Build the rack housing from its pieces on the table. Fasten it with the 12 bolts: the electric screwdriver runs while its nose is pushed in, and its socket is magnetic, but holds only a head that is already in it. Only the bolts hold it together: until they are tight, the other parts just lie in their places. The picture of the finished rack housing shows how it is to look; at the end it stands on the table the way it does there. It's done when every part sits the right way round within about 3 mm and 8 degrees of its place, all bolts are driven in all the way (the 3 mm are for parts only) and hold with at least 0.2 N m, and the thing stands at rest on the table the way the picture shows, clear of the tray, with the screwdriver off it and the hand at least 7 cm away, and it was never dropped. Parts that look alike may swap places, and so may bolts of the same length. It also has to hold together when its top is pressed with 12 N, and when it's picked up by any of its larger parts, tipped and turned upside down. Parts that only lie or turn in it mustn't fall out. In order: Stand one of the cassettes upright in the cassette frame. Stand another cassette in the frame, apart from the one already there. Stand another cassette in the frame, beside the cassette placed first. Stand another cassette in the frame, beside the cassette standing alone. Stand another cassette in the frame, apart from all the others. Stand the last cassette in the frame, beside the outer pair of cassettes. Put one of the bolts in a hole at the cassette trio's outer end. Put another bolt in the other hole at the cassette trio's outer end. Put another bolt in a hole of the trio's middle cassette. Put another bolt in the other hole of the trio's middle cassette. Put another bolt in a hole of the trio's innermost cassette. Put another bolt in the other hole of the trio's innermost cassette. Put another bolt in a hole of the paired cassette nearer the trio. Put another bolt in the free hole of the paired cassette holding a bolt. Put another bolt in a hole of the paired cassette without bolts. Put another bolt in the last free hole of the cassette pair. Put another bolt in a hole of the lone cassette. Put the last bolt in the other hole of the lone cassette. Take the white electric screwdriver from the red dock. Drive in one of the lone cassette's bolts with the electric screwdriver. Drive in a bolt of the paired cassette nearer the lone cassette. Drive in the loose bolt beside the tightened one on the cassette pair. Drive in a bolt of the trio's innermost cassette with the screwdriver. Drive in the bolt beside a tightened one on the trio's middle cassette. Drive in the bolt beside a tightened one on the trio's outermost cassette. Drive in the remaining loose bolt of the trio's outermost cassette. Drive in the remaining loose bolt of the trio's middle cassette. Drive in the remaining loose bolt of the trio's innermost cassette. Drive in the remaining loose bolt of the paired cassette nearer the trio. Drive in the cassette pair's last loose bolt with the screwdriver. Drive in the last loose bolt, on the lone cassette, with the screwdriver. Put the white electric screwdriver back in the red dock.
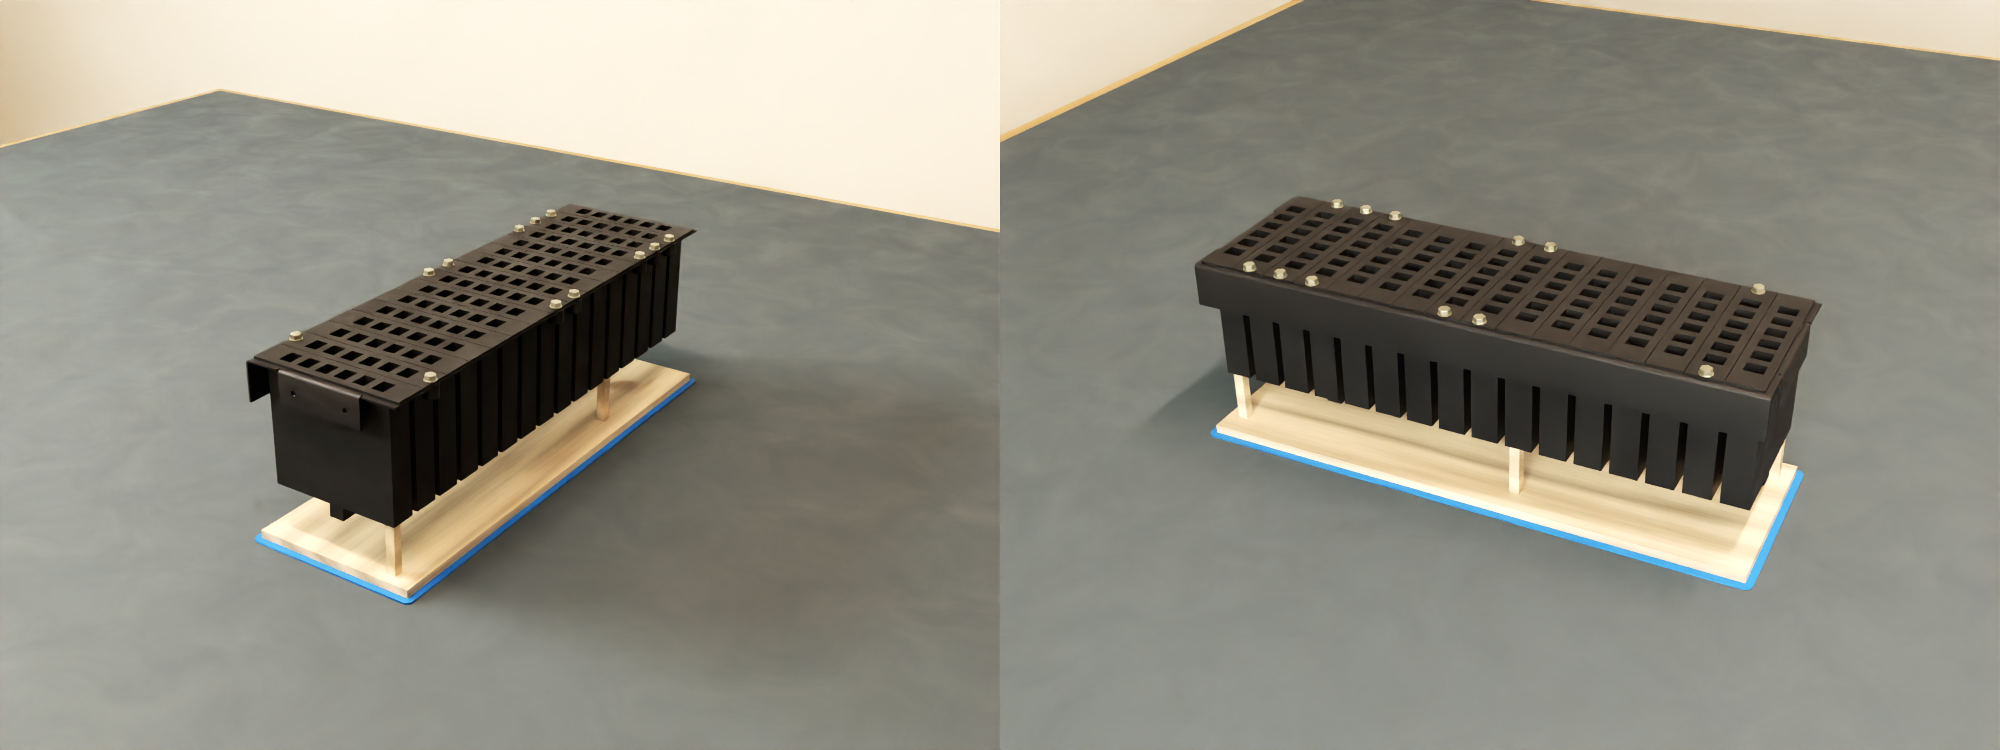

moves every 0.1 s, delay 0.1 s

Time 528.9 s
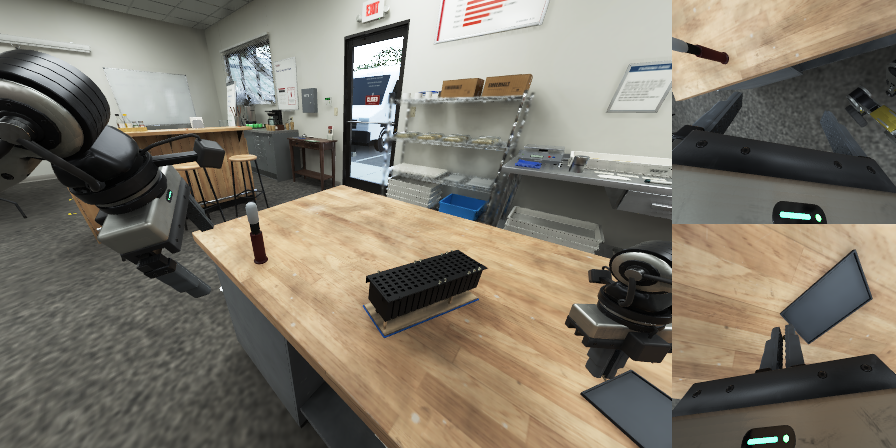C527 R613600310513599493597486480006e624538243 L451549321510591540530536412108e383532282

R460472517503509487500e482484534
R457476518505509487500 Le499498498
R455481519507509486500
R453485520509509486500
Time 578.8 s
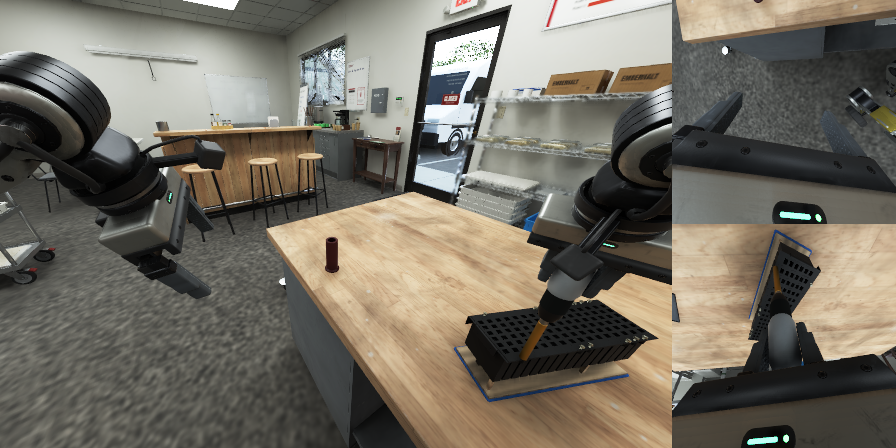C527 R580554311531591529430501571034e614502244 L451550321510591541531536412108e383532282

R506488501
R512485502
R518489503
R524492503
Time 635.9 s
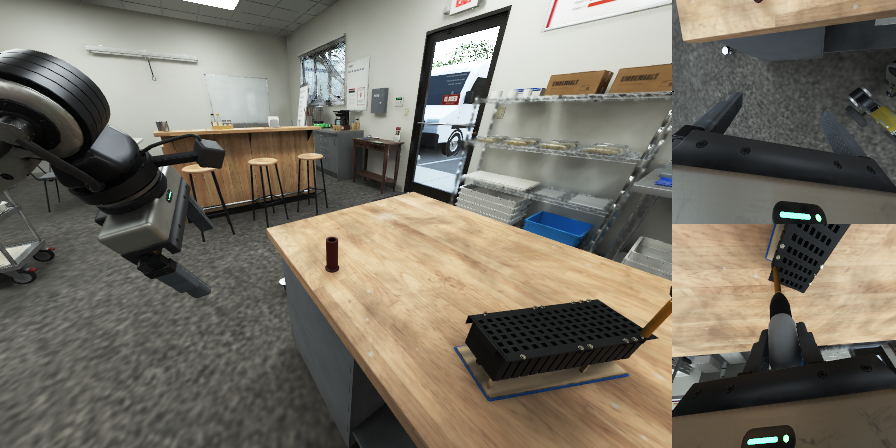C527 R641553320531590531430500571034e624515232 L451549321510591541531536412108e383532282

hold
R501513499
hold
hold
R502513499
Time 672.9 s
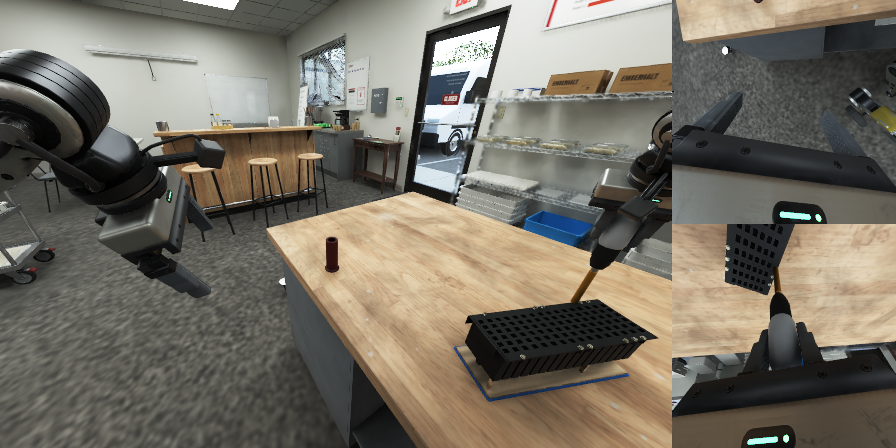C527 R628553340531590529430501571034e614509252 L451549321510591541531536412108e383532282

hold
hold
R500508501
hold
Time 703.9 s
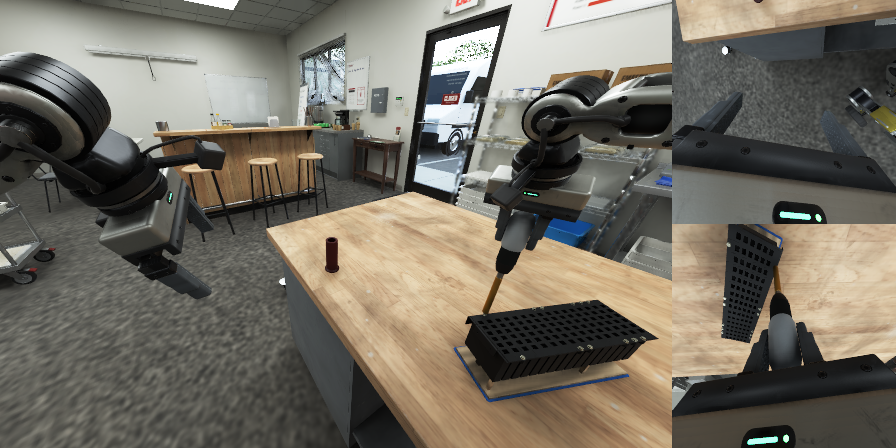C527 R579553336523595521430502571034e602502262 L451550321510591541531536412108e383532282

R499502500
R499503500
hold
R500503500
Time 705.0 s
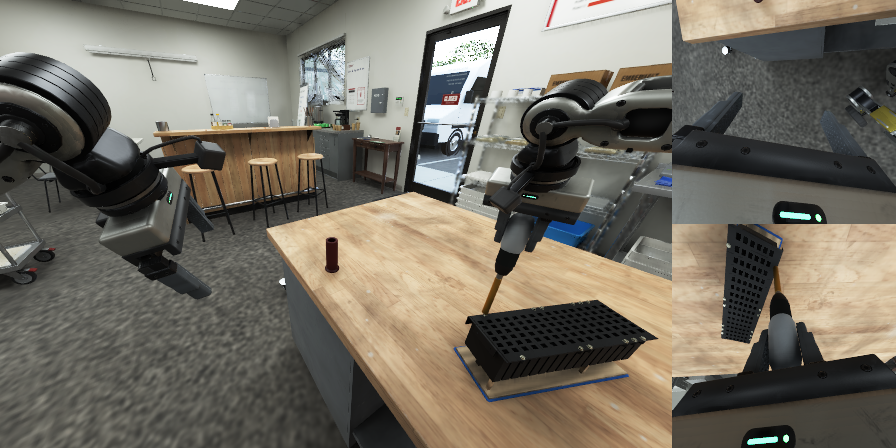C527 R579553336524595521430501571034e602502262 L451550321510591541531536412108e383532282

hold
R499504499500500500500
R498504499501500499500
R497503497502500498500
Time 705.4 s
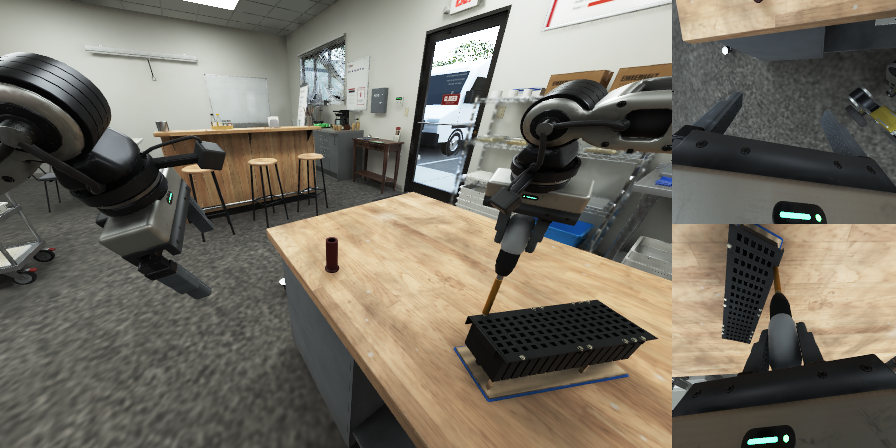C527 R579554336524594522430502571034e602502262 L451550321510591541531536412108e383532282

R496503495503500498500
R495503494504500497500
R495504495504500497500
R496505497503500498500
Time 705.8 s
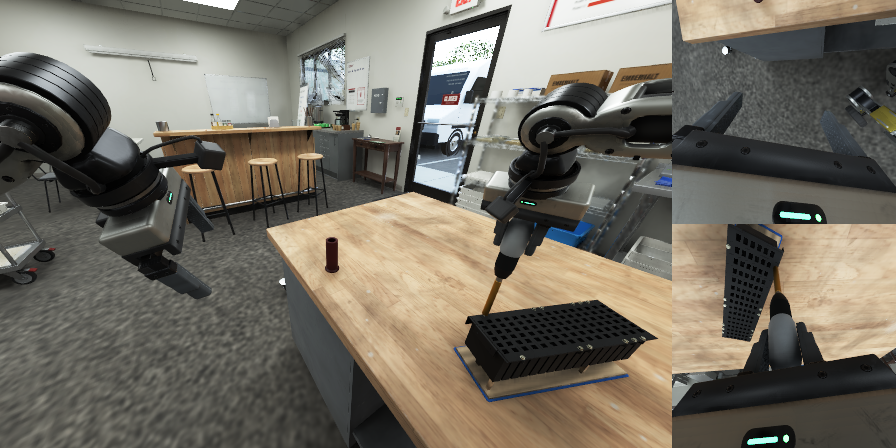C527 R577554334528592526430501571034e603501260 L451550321510591541531536412108e383532282

R498505498502500499500e499497498
R499506499
hold
R500507500
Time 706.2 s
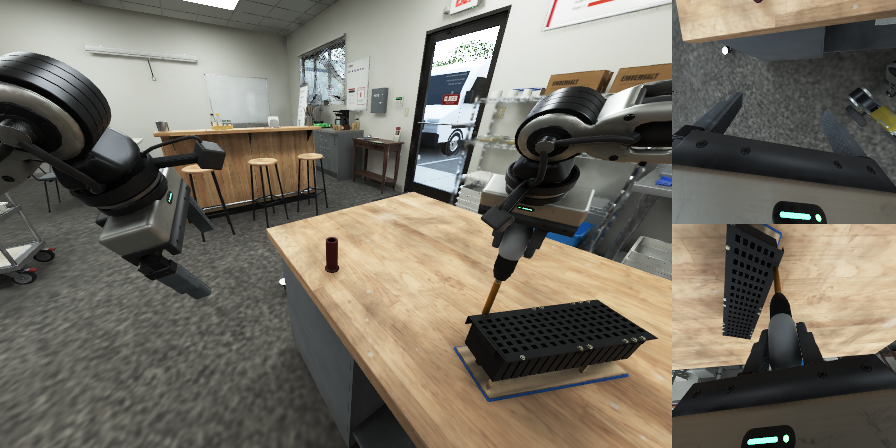C527 R576554333531591529430501571034e603499259 L451550321510591541531536412108e383532282

hold
hold
R500507500
hold
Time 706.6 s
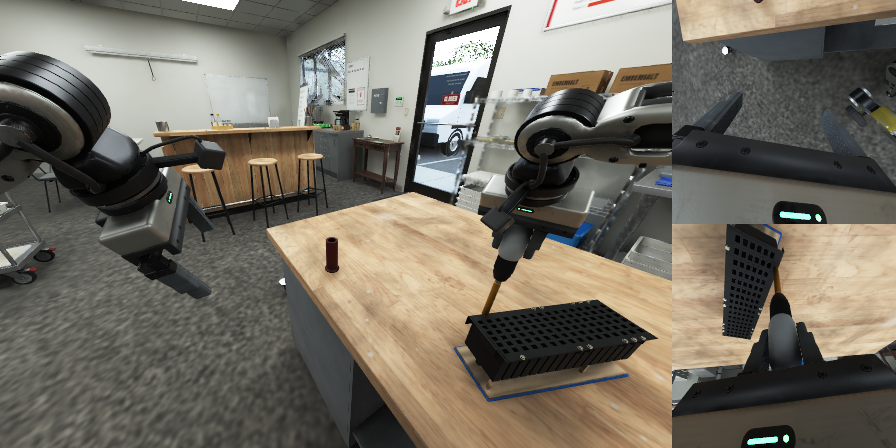C527 R576554333531590529430501571034e603499259 L451550321510591541531536412108e383532282

hold
hold
hold
hold
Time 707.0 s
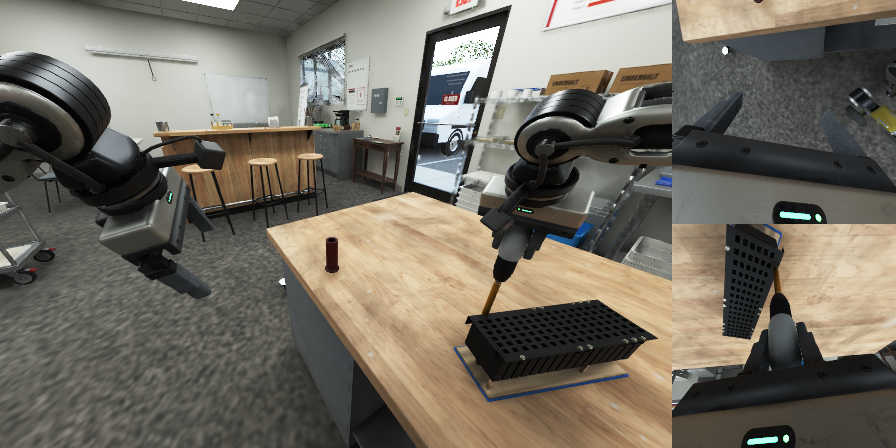C527 R576554333531590529430501571034e603499259 L451550321510591541531536412108e383532282

R500507500
hold
hold
hold
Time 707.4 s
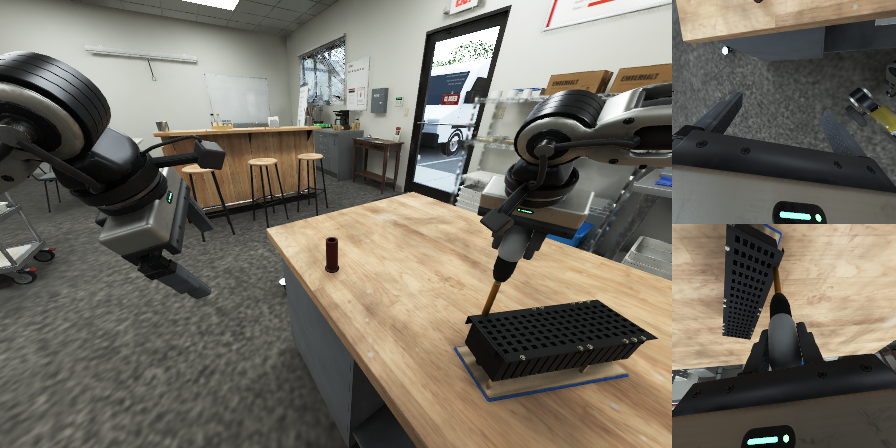C527 R576554333531590530430501571034e603499259 L451550321510591541531536412108e383532282

R500507500
hold
hold
R500508501
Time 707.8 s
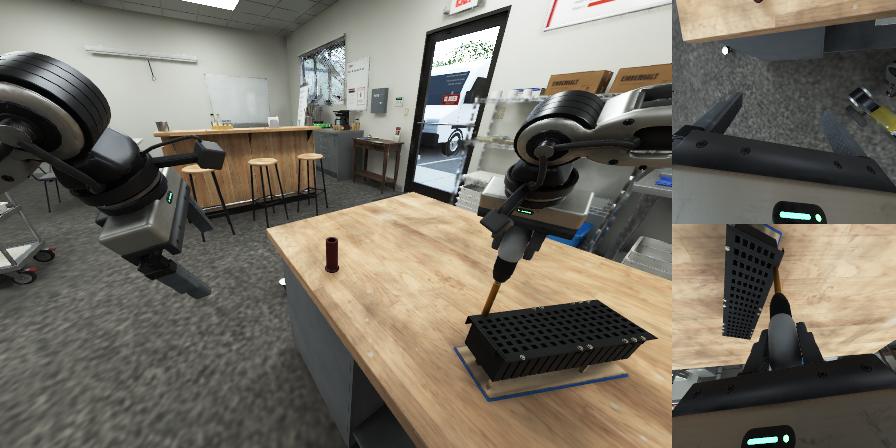C527 R576555333531590530430501571034e603499259 L451550321510591541531536412108e383532282

hold
hold
R501507500
hold
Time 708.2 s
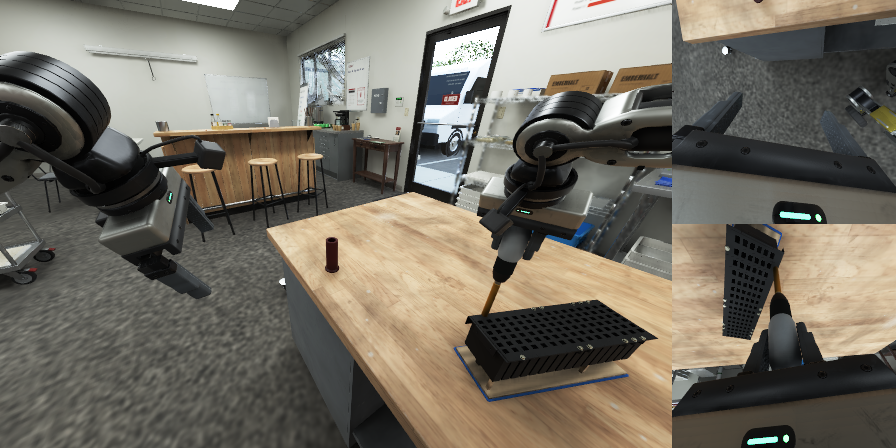C527 R576555333531590529430501571034e603499259 L451550321510591541531536412108e383532282

hold
R500507500
hold
hold
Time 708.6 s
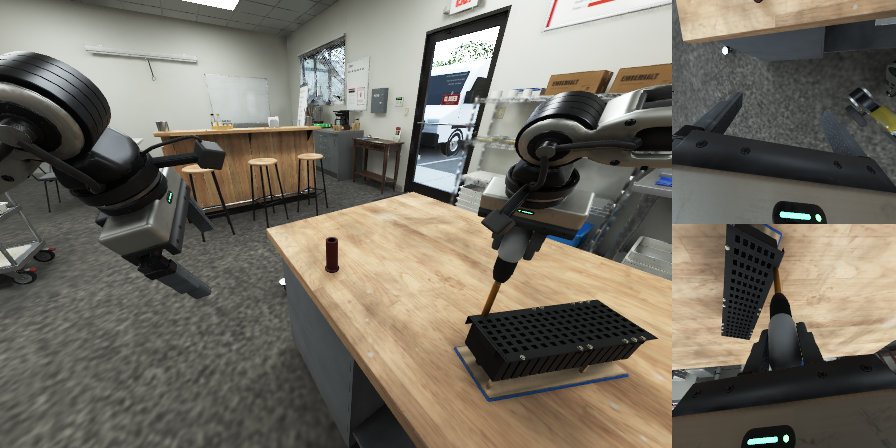C527 R576555333531590530430501571034e603499259 L451550321510591541531536412108e383532282

hold
hold
hold
hold
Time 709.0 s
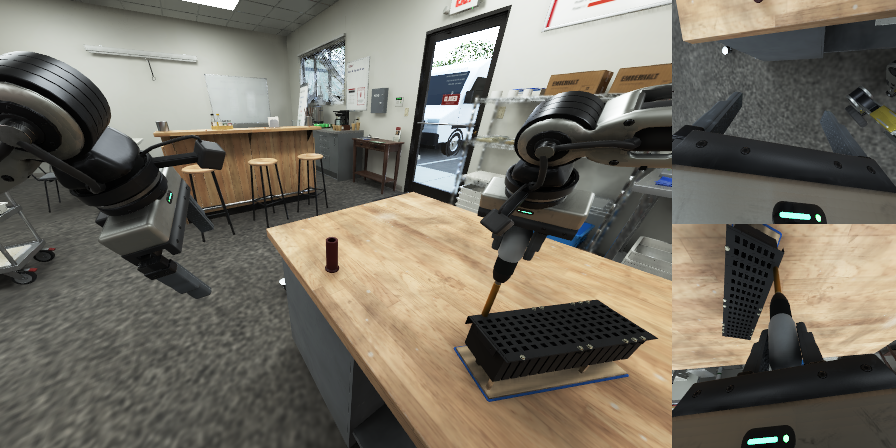C527 R576555333531590530430501571034e603499259 L451550321510591541531536412108e383532282

hold
hold
hold
hold
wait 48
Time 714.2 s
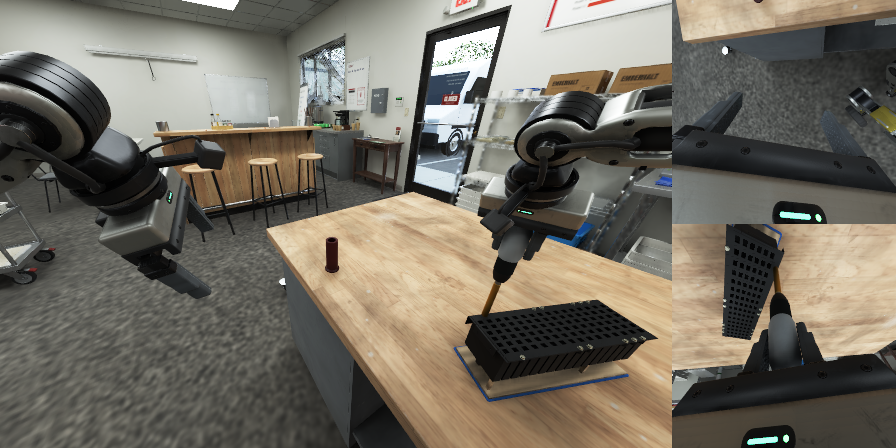C527 R576555333531590530430501571034e603499259 L451550321510591541531536412108e383532282

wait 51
R500506501
R500504501
R500501500
R500497500
R500493500
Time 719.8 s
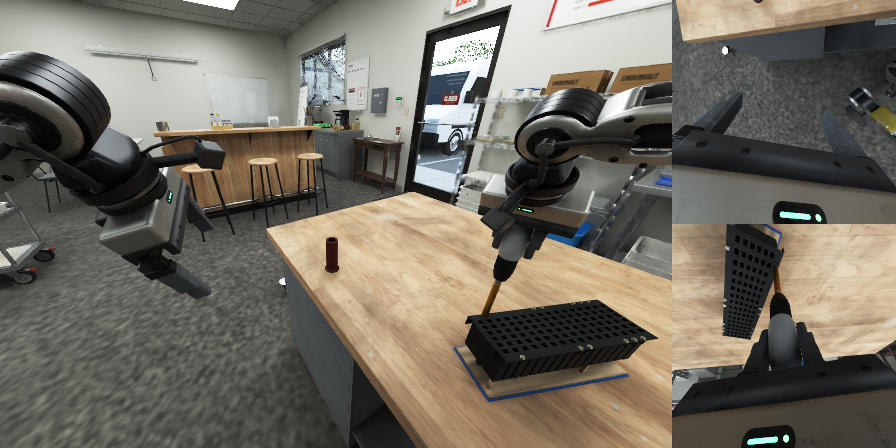C527 R576554333531590529430501571034e603499259 L451550321510591541531536412108e383532282

R499487500
R499478500
R499476500
R500478500
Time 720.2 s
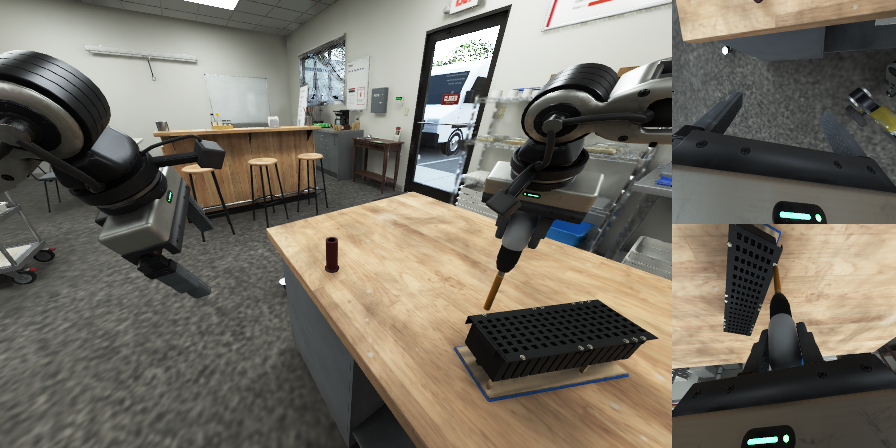C527 R576548333530591529430501571034e602498258 L451549321510591541531536412108e383532282

R500482500
R500487500
R501492500
R501496500
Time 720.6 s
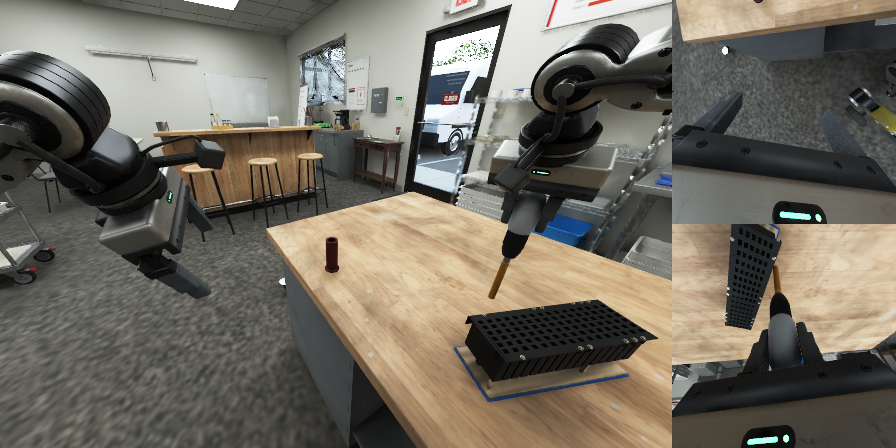C527 R576541333530591529430500571034e601496257 L451550321510591541531536412108e383532282

hold
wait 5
B500500501
R498499501 L498500499 B500500507
R493499504500498500500 L494500497500498500500 B500500517
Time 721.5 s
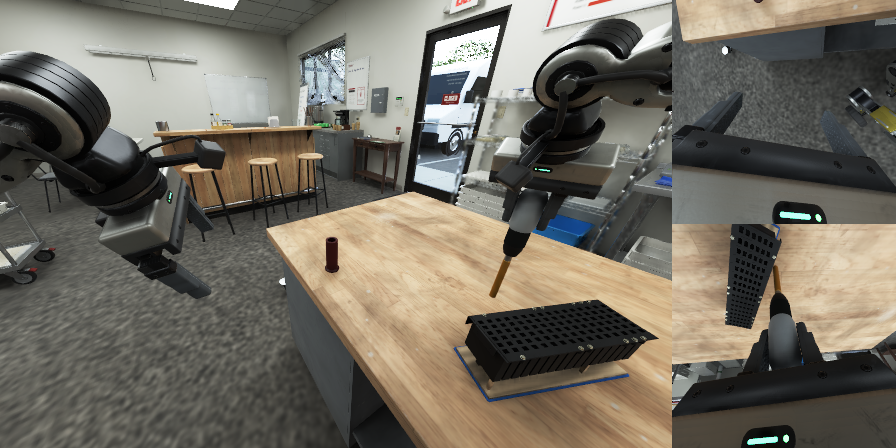C527 R576541333530591529430501571034e601495257 L451550321510591541531536412108e383532282

R485499509500496500500 L488500494500496500500 B500500529
R480499512500495499500 L483500492500496500500 B500500541
R478499513500495499500 L482500491500495500500 B500500551
R479499512500495500500e485497511 L483500491500495500500 B500500560
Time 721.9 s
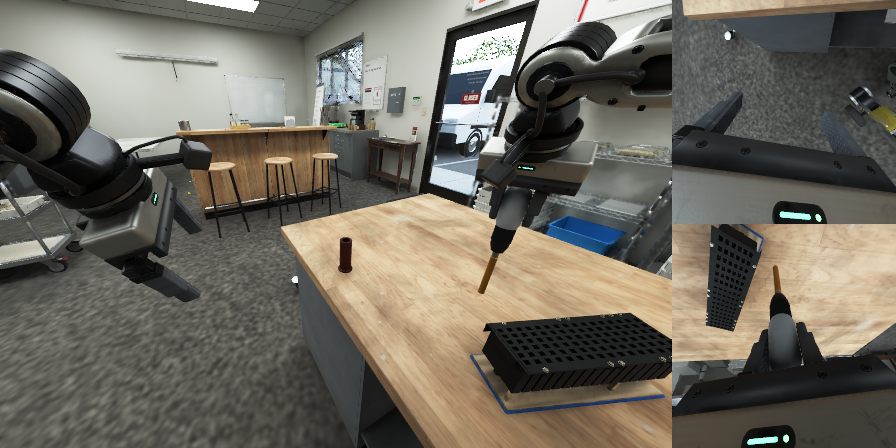C527 R571541336529591530427501568034e597495261 L447549319508591541534536413108e380533277

R481500510500496500500 L485500491500496500500 B500500567
R483499509500496500500 L487500492500496500500 B500500573
R486499507500497500500 L489500493500497500500 B500500577
R489499505501497500500 L491500495500497500500 B500500579
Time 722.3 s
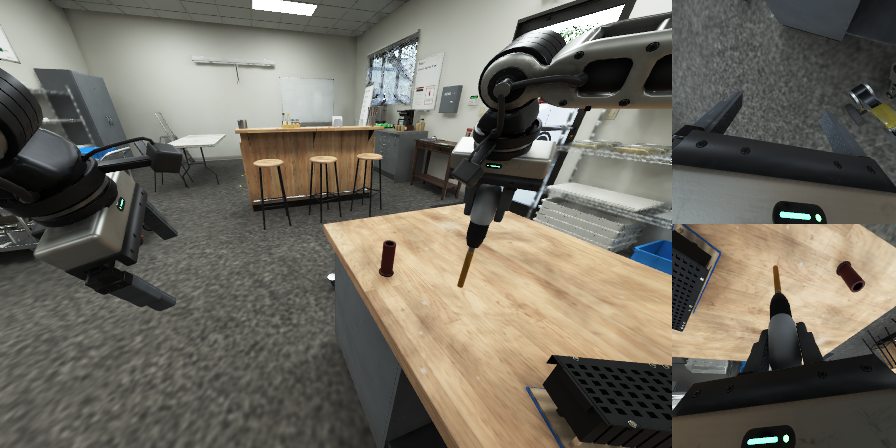C527 R563541341527591532422501563034e591495265 L440550315505591542540536416108e377534270

R492499503 L494500496 B500500580
L497500498 B500500578
L500500500 B500500575
R504499498 L503500501 B500500570
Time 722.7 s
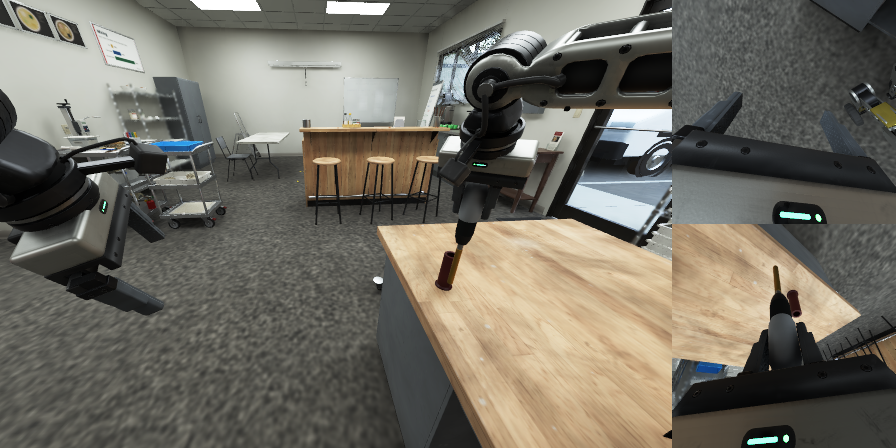C527 R560541343527591533421501561034e589495267 L437550314504591542542536417108e376534266

R507499496500501500500 L505500503500501500500 B500500564
R511499494500503500500 L508500505500503500500 B500500556
R514499493500504500500 L511500506500504500500 B500500547
R517499491500504501500 L513500507500504500500 B500500536
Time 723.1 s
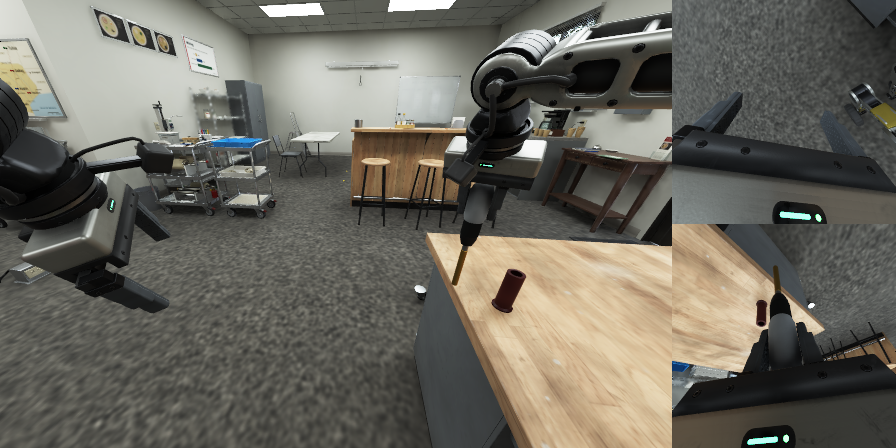C527 R562541341527591532422501563034e591495266 L439550315505591542541536416108e377534269

R519499489500504501500 L516500509500504500500 B500500524
R521499487500505500500 L518500509500505500500 B500500512
R522500486500505500500 L518500509500505500500
R519500488500505500500 L516500508500504500500
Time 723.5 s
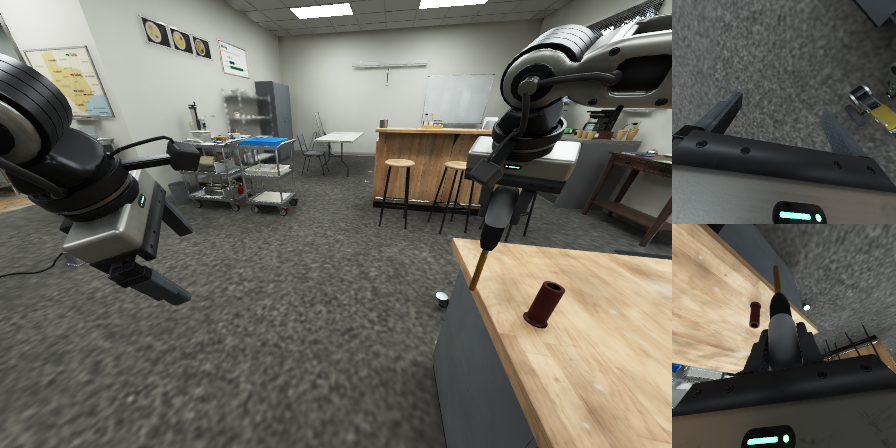C527 R570541337529591531426501568034e597495261 L446550318508591541535536414108e380533276

R513499491 L512500505500503500500
R506499495 L505500503500502500500
L501500501
R500499499500501500500 L501500500
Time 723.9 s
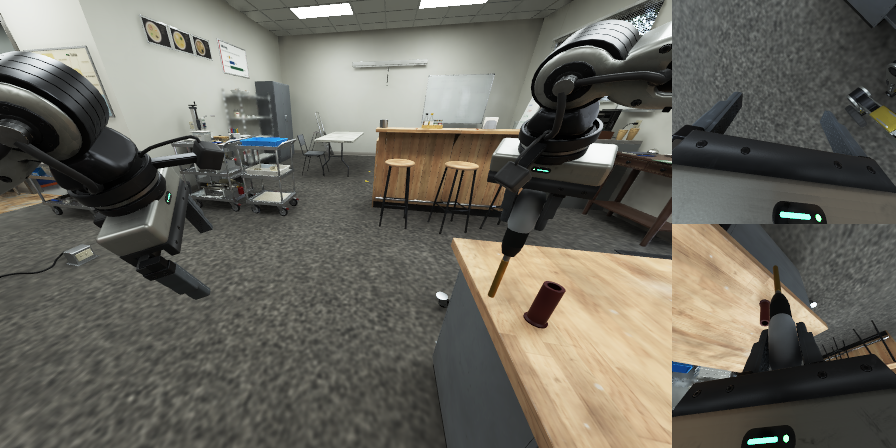C527 R576541333530591529429500571034e601496257 L451550321510591541531536412108e383533282

R500499500
hold
hold
hold
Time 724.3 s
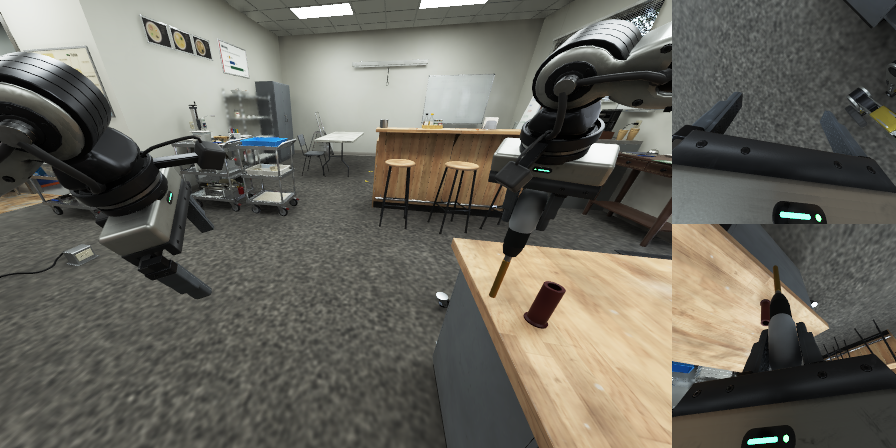C527 R576541333530591529430500571034e601496258 L451550321510591541531536412108e383533282

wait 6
R501499500
R505500502
R511500504
R519501506
R526501508
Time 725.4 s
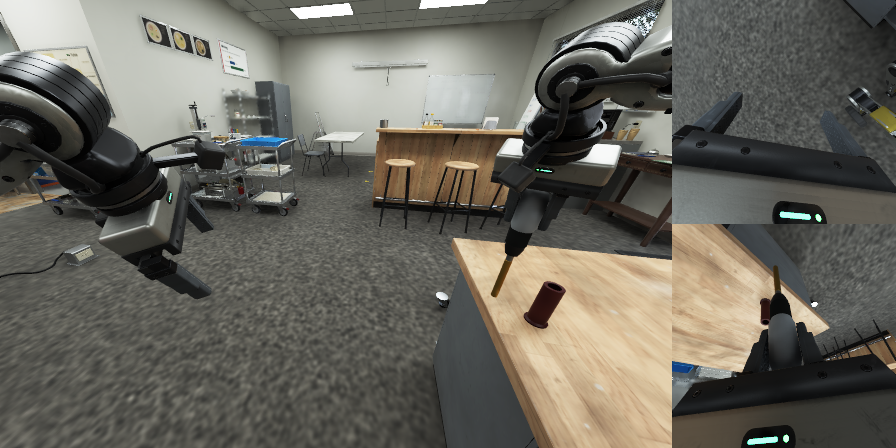C527 R579541334530591529430500571034e602496257 L451550321510591541531536412108e383533282

R534502512
R540502514
R544502515
R545502515
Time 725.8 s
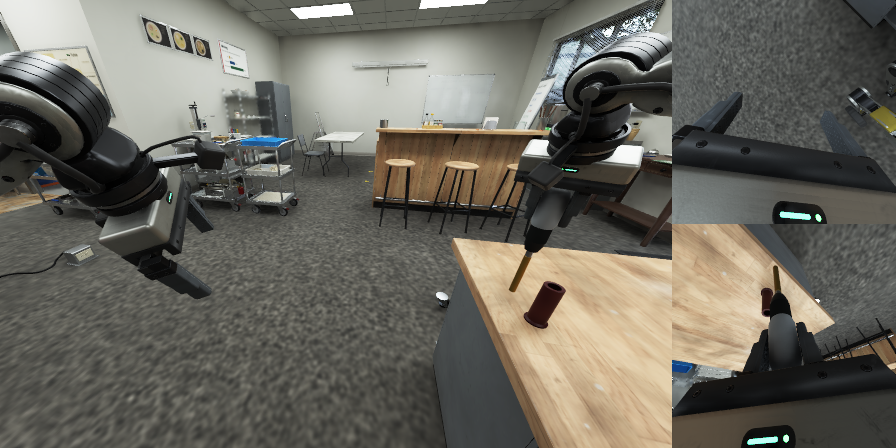C527 R592542339530591529430500571034e605500257 L451550321510591541531536412108e383533282

R545502515
R544502514
R543502514
R541504514
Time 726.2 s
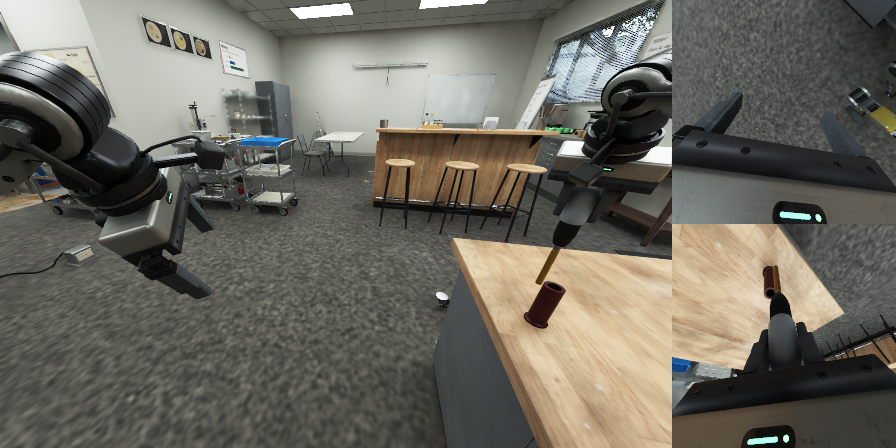C527 R611544345530591529430500571034e607505259 L451550321510591541531536412108e383533282

R535505513500500500500
R528505511
R519505508
R511505505
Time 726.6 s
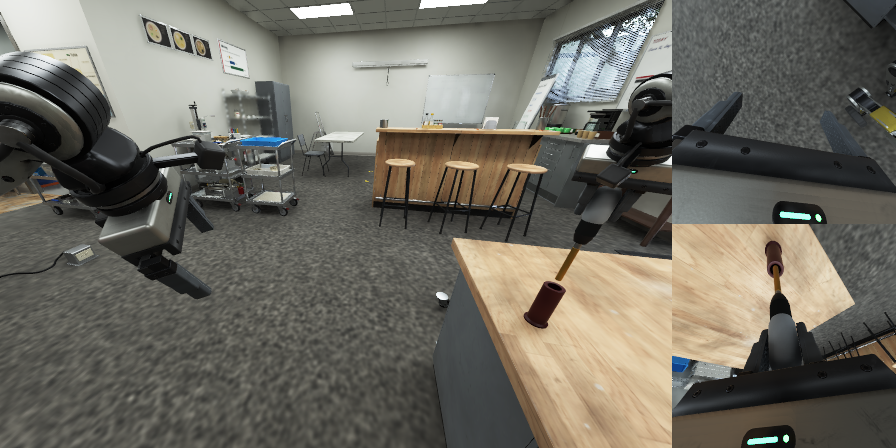C527 R627546351529591529430500571034e605509264 L451550321510591541531536412108e383533282

R505504502
R501501501
hold
hold
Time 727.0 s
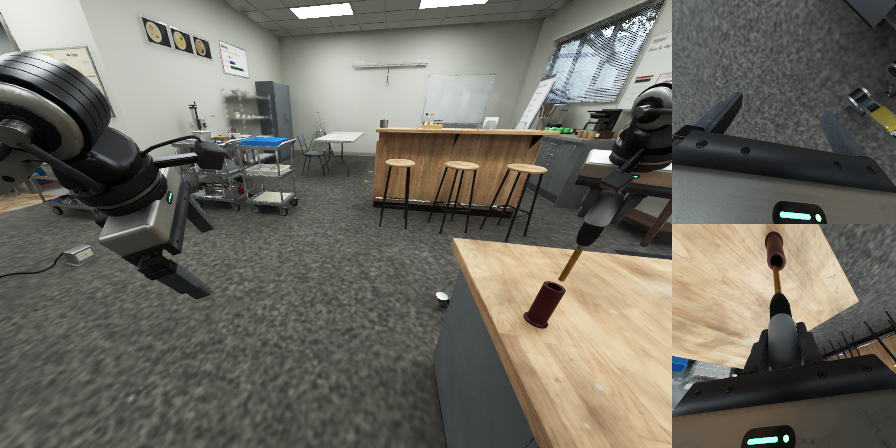C527 R630548352530591529430500571034e604511266 L451550321510591541531536412108e383533282

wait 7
R499500500
R498502500
R497505500
R497508500
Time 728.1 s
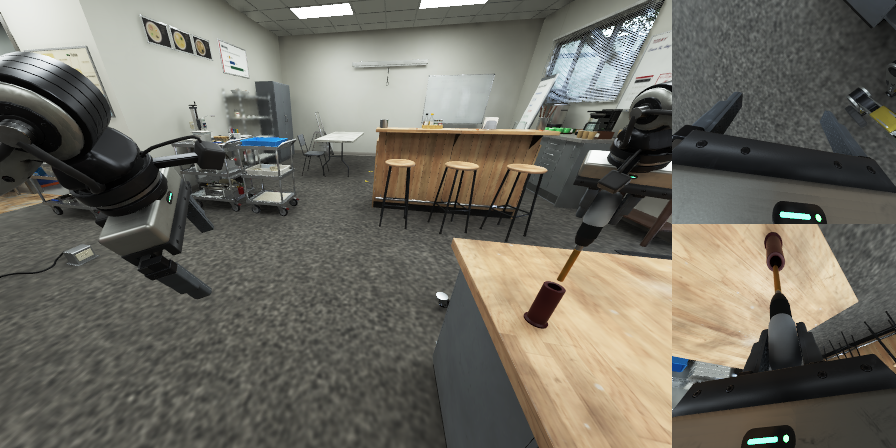C527 R629549352529591529430500571034e604511266 L451550321510591541531536412108e383533282

R498512499
R499516499
R500520499e504504498
R500523500
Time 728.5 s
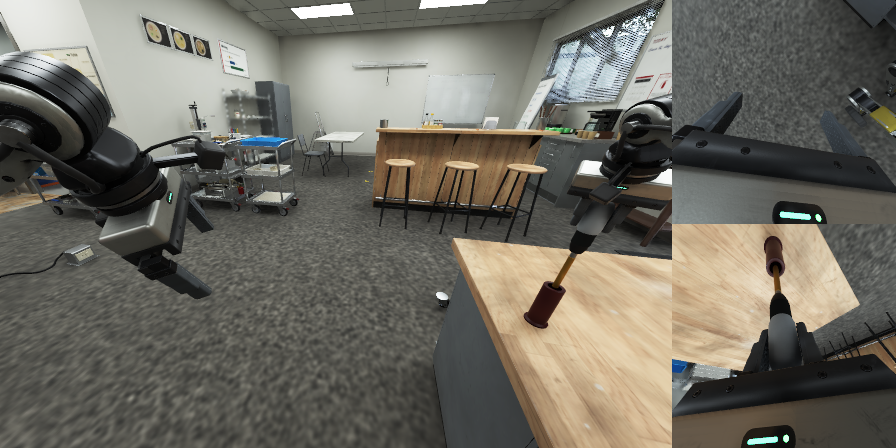C527 R629554352530591529430500571034e606513265 L451550321510591541531536412108e383533282

R501525500
R501525499
R500524500
R499520500
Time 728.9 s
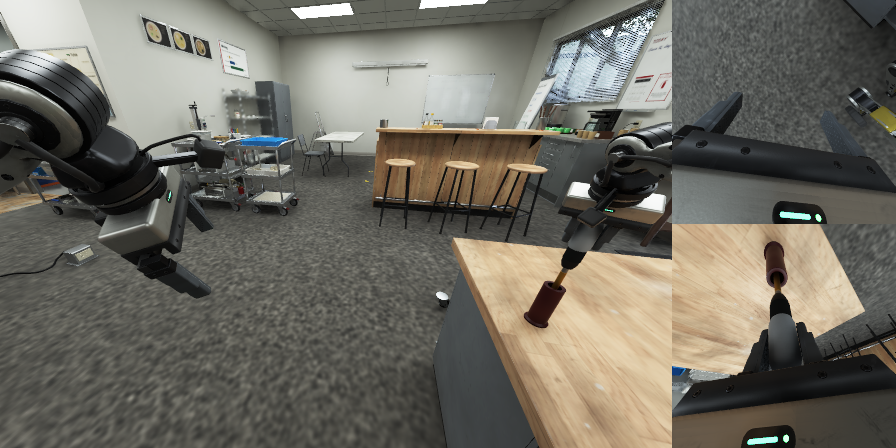C527 R629564352530591529430500571034e608516264 L451549321510591541531536412108e383533282

R499517499
R499513499
R499512500
R499511500
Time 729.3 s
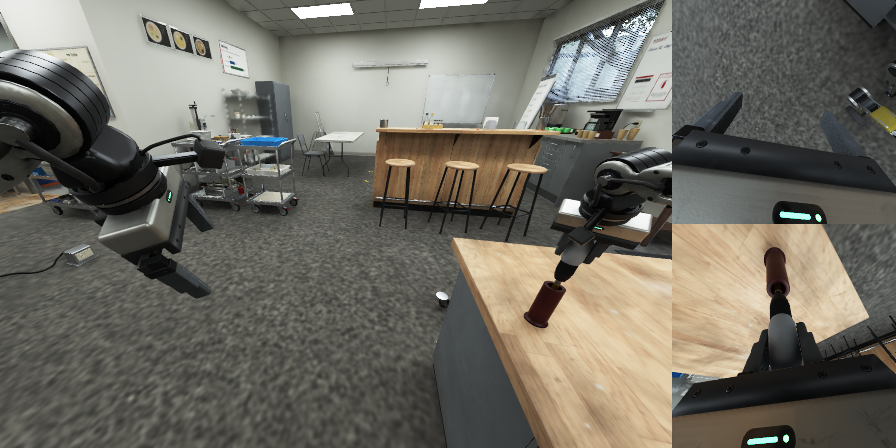C527 R629572352530591529430500571034e609519264 L451549321510591541531536412108e383533282

R500510500
R500508500
R500507500
R500505500
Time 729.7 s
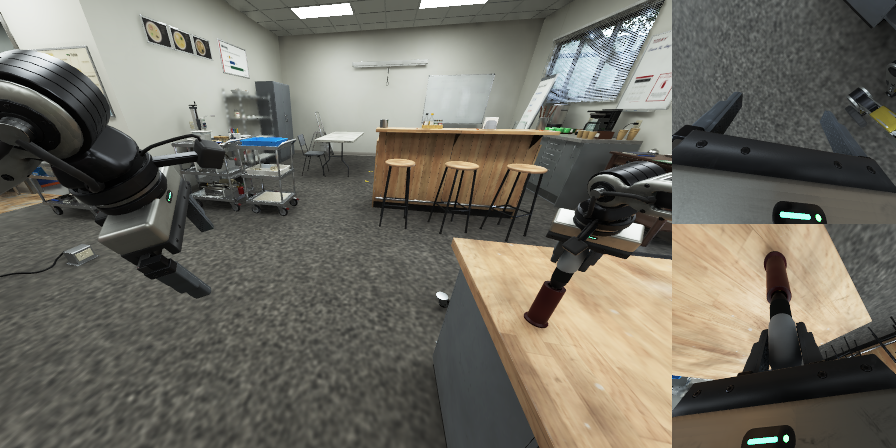C527 R629577352530591529430500571034e610521264 L451549321510591541531536412108e383533282

R500504499
R500503499
R500503499
R500503499500500500540
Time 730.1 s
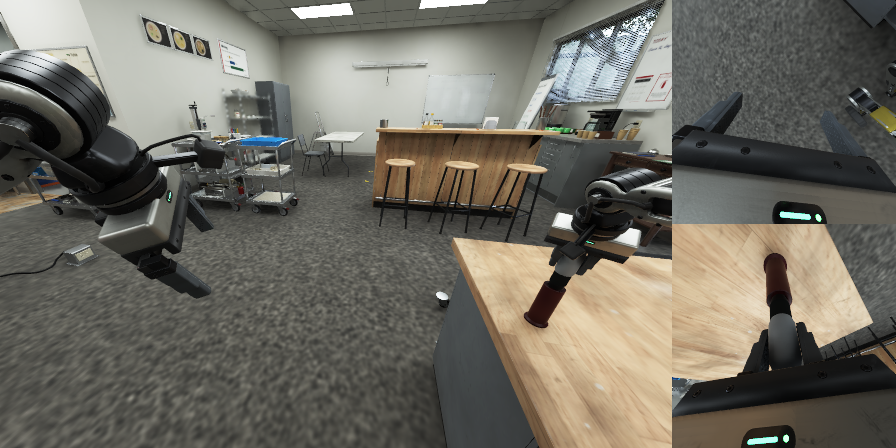C527 R629579352529591530430500571034e610522264 L451549321510591541531536412108e383533282

R500502499499500500540
R500501499499500500540
R500500500500500500516
R500500500500500500500
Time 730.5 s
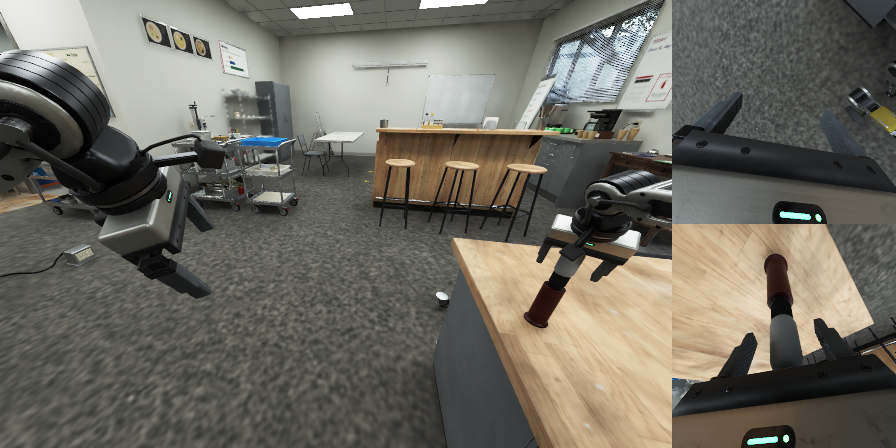C527 R629580352529591529430500571079e610522264 L451549321510591541531536412108e383533282

hold
hold
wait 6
R499498499
R497495498500500500504
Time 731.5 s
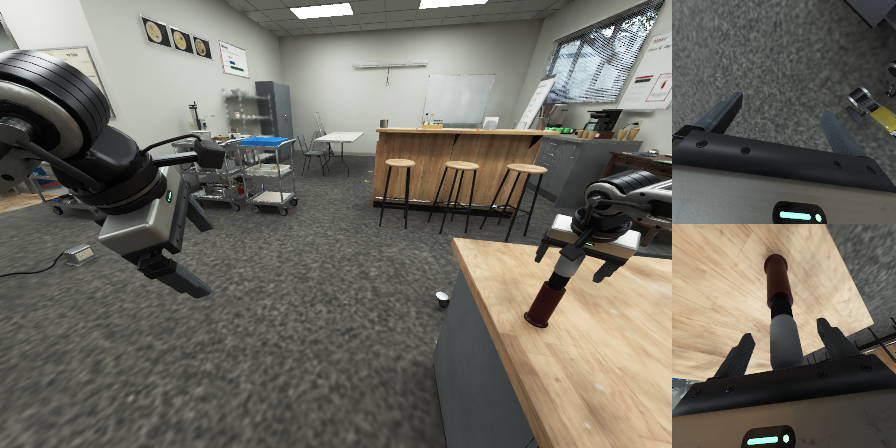C527 R629580352529591529430500571086e610522264 L451549321510591541531536412108e383533282

R495490496
R494487494
R491483491
R489479489
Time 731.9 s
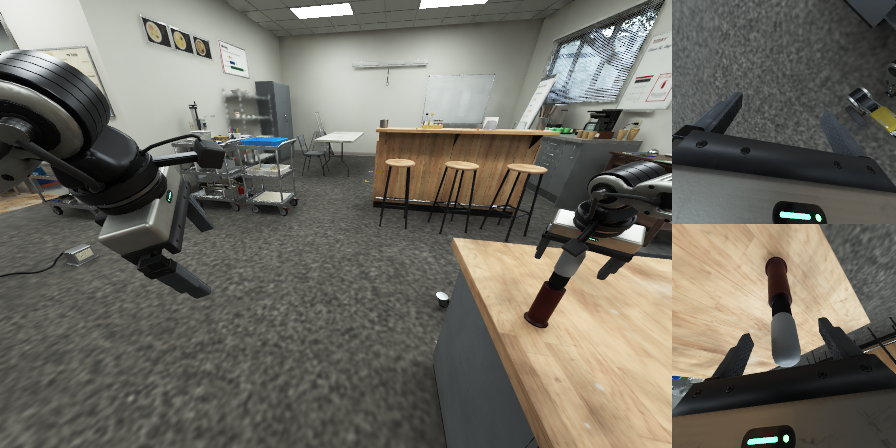C527 R627575350530591529430500571090e611520262 L451549321510591541531536412108e383533282

R488474488
R488473487
R489475489e501484490
R491479491
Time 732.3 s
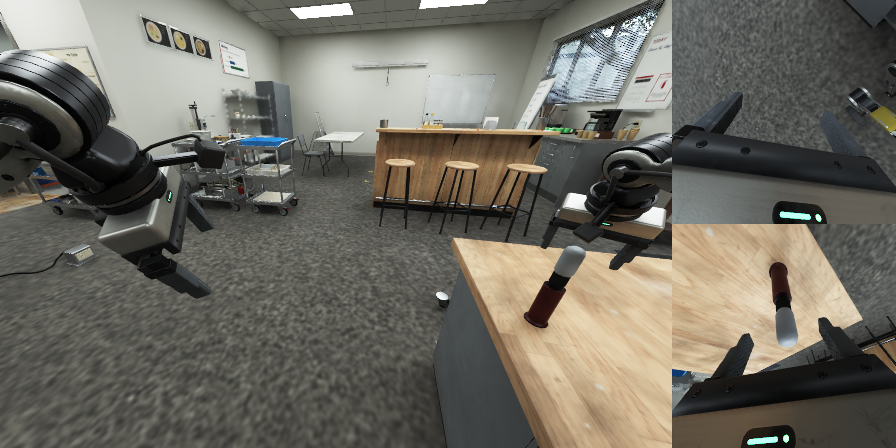C527 R621565345530591529430500571090e613515257 L451549321510591541531536412108e383533282

R493484494
R496489496
R498494499
hold
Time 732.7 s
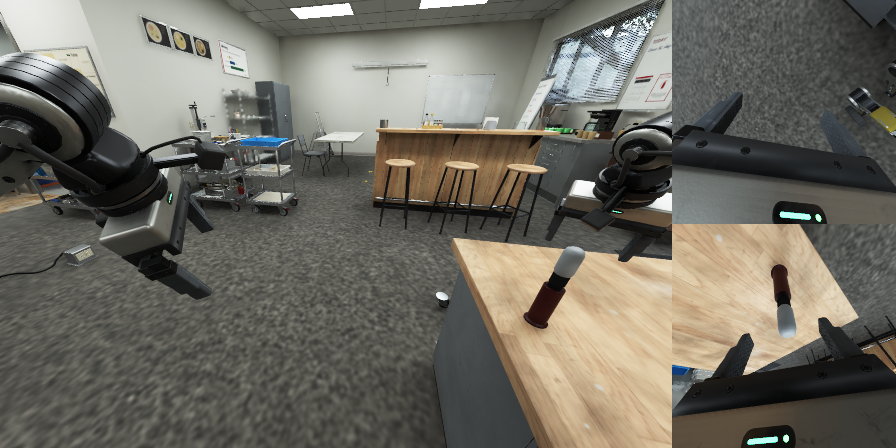C527 R619559342530591529430500571090e613511255 L451550321510591541531536412108e383533282

hold
hold
hold
hold
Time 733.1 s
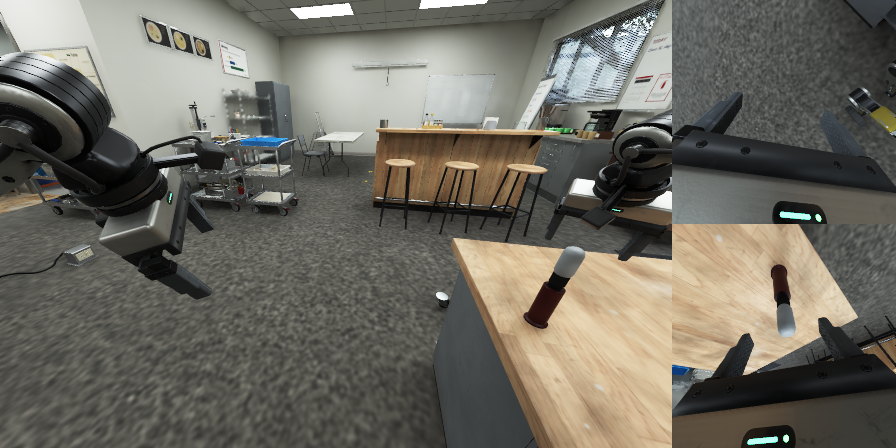C527 R619559343530591529430500571090e613510255 L451550321510591541531536412108e383533282

hold
hold
hold
hold
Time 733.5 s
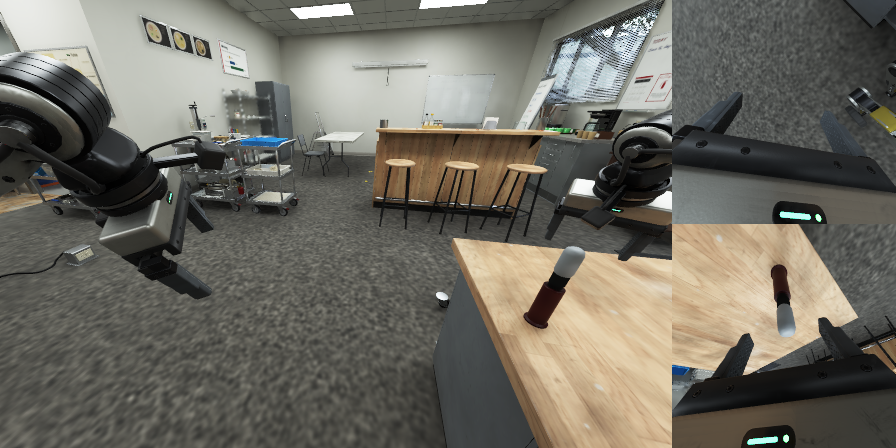C527 R619559343530591529430500571090e613510255 L451550321510591541531536412108e383533282

done
